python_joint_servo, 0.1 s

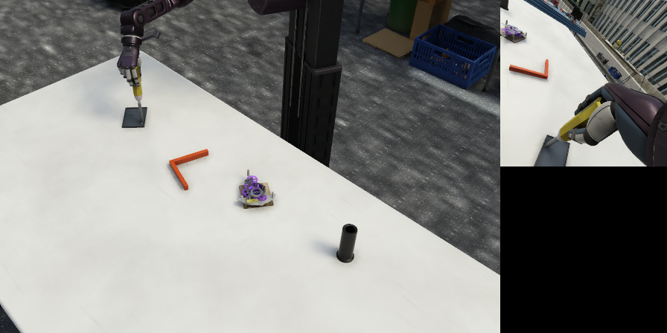R joints 46 26 -55 84 68 -56 -21, 526 4 173, -2 14 -99, 48 87 11, 21, tips 13 12 104, 20 45 105, 5 47 105, -8 36 47, -18 35 42. Torso joints 770. Base. Camera 694 1565 1164, -25 -70 -66, -94 34 1
arm.servo_j([0.802, 0.446, -0.960, 1.462, 1.194, -0.978, -0.373])
arm.gripper.move(0.021)
arm.move_thumb(0.013, 0.012, 0.104)
arm.move_index(0.020, 0.045, 0.105)
arm.move_middle(0.005, 0.047, 0.105)
arm.move_ring(-0.008, 0.036, 0.047)
arm.move_little(-0.018, 0.035, 0.042)
torso.move(0.770)
base.move(0.000, 0.000, 0.000)

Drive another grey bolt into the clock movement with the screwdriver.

arm.servo_j([0.800, 0.455, -0.957, 1.468, 1.199, -0.980, -0.376])
arm.gripper.move(0.006)
arm.move_thumb(0.012, 0.025, 0.102)
arm.move_index(0.019, 0.041, 0.104)
arm.move_middle(0.005, 0.039, 0.101)
arm.move_little(-0.018, 0.034, 0.043)
